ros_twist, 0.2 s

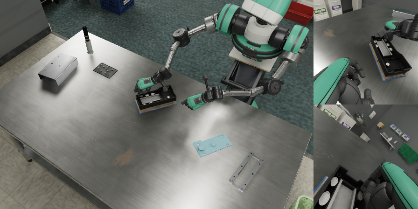R 654 -468 69, 20 -30 -93, 72 -60 35, 0, tips 21 44 80, 17 48 125, 6 43 74, -10 40 66, -22 39 60. L 564 -168 123, -43 -43 -79, -82 55 15, 16, tips 17 -25 107, 17 -69 108, 6 -43 74, -9 -40 66, -22 -39 60. Base. Camera 1529 248 1349, -53 -35 -77, -55 83 -1

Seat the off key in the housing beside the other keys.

right_twist: {linear: {x: 0.003, y: -0.003, z: 0.084}, angular: {x: 0.00, y: 0.00, z: 0.00}}
right_gripper: {position: 0.000}
right_thumb: {thumb_x: 0.000, thumb_y: 0.000, thumb_z: 0.000}
right_index: {index_x: 0.000, index_y: 0.000, index_z: 0.000}
right_middle: {middle_x: 0.000, middle_y: 0.000, middle_z: 0.000}
right_ring: {ring_x: 0.000, ring_y: 0.000, ring_z: 0.000}
right_little: {little_x: 0.000, little_y: 0.000, little_z: 0.000}
left_twist: {linear: {x: 0.000, y: 0.000, z: 0.000}, angular: {x: 0.00, y: 0.00, z: 0.00}}
left_gripper: {position: 0.016}
left_thumb: {thumb_x: 0.000, thumb_y: 0.000, thumb_z: 0.000}
left_index: {index_x: 0.000, index_y: 0.000, index_z: 0.000}
left_middle: {middle_x: 0.000, middle_y: 0.000, middle_z: 0.000}
left_ring: {ring_x: 0.000, ring_y: 0.000, ring_z: 0.000}
left_little: {little_x: 0.000, little_y: 0.000, little_z: 0.000}
cmd_vel: {linear: {x: 0.000, y: 0.000}, angular: {z: 0.00}}
